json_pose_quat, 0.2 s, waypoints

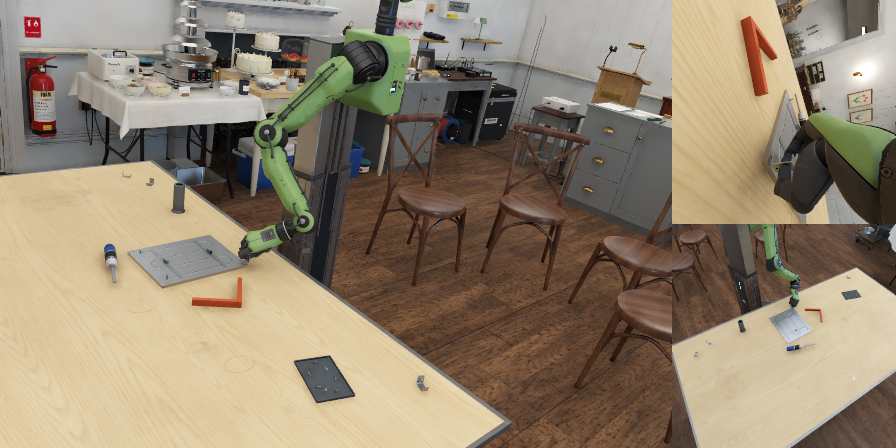R -26 -483 786, -63 5 -78, -27 -95 16, 0, tips 17 38 106, 19 50 108, 6 45 63, -10 43 56. Base. Camera 1018 -1745 1657, -46 79 -40, 82 56 15
{"arm": {"position": [-0.026, -0.483, 0.786], "rotation": [0.030, 0.930, -0.156, -0.332], "gripper": 0.000, "thumb": [0.017, 0.038, 0.106], "index": [0.019, 0.050, 0.108], "middle": [0.006, 0.045, 0.063], "ring": [-0.010, 0.043, 0.056]}, "base": [0.000, 0.000, 0.000]}

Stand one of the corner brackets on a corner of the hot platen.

{"arm": {"position": [-0.023, -0.481, 0.783], "rotation": [0.029, 0.929, -0.160, -0.332], "thumb": [0.019, 0.048, 0.101], "index": [0.021, 0.042, 0.103], "ring": [-0.010, 0.042, 0.056]}}
